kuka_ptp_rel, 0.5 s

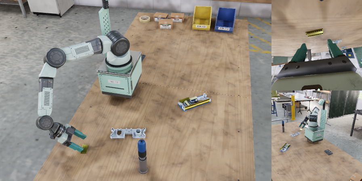R joints 135 79 38 75 -4 61 -124, -62 -517 54, 69 17 -70, -22 98 1, 72. Camera 522 -1309 1183, -24 72 -65, 96 27 -5

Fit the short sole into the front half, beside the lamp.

PTP_REL {A1 -0.14, A2 2.25, A3 -0.30, A4 -2.68, A5 -0.25, A6 0.97, A7 -1.51}
